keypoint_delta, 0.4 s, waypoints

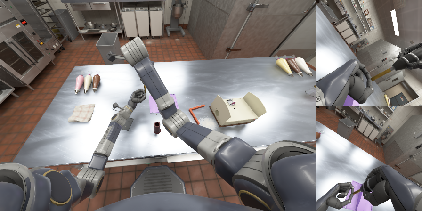R -79 366 457, -1 100 7, 9 -7 99, 26, tips 15 27 124, 23 68 125, 7 69 125, -10 43 56, -22 42 51. L -74 495 463, 94 -21 27, 27 1 -96, 0, tips 18 -40 107, 19 -52 108, 6 -45 63, -10 -43 56, -22 -42 51. Base. Camera 674, 0 80 59, 100 0 0

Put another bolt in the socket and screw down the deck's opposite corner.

R500499500501499515499500485t504529489i498485495m500486495r500499501l500500500 L499515500501500501501500501t501497499i501503498m500501503r500501502l501501502 B500500500
